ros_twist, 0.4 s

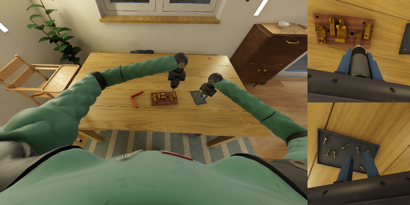R 667 -400 42, 0 1 -100, -73 -69 0, 26. L 653 -127 189, 0 0 -100, 0 -100 0, 31. Camera 133 -2 764, 54 3 -84, 4 -100 0

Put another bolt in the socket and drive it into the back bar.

right_twist: {linear: {x: 0.000, y: 0.000, z: 0.000}, angular: {x: 0.00, y: 0.00, z: 0.00}}
right_gripper: {position: 0.026}
left_twist: {linear: {x: -0.002, y: 0.000, z: -0.007}, angular: {x: 0.00, y: 0.00, z: 0.00}}
left_gripper: {position: 0.021}
